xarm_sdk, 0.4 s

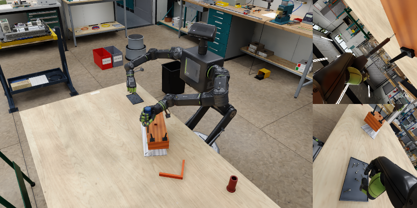R 413 -324 45, 1 3 -100, 35 94 3, 2, tips 18 35 107, 18 59 108, 6 44 74, -10 40 66, -21 39 60. L 661 289 245, 69 71 -11, -69 70 16, 0, tips 15 -43 124, 17 -53 123, 6 -42 80, -10 -38 77, -22 -37 74. Base. Camera 1193 1204 1103, -45 -69 -56, -84 54 2
right.set_servo_cartesian([413.4, -323.5, 44.7, 178.3, -0.3, 159.6])
right.set_gripper_position(16)
right.move_thumb(17.6, 34.7, 106.7)
right.move_index(18.3, 59.4, 107.9)
right.move_middle(6.0, 43.6, 74.3)
right.move_ring(-10.1, 40.0, 65.9)
right.move_little(-21.4, 38.6, 59.9)
left.set_servo_cartesian([661.0, 289.4, 245.4, 125.6, 78.8, 170.8])
left.set_gripper_position(0)
left.move_thumb(15.5, -43.4, 123.7)
left.move_index(16.7, -53.2, 123.4)
left.move_middle(5.8, -42.0, 79.6)
left.move_ring(-9.7, -38.2, 76.6)
left.move_little(-22.4, -36.6, 74.3)
base.move(0.0, 0.0, 0.0)

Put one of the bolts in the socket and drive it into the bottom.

right.set_servo_cartesian([413.4, -323.6, 44.7, 178.3, -0.3, 159.6])
right.set_gripper_position(11)
right.move_thumb(17.9, 35.5, 106.4)
right.move_middle(6.0, 43.6, 74.5)
right.move_ring(-9.5, 40.3, 65.0)
right.move_little(-21.2, 38.6, 60.0)
left.set_servo_cartesian([660.9, 288.5, 241.8, 127.0, 78.6, 172.2])
left.move_thumb(17.4, -56.4, 118.8)
left.move_index(18.8, -40.9, 117.8)
left.move_middle(5.9, -43.3, 73.9)
left.move_ring(-9.7, -40.5, 65.8)
left.move_little(-20.7, -38.8, 59.6)
base.move(0.0, 0.1, 0.0)
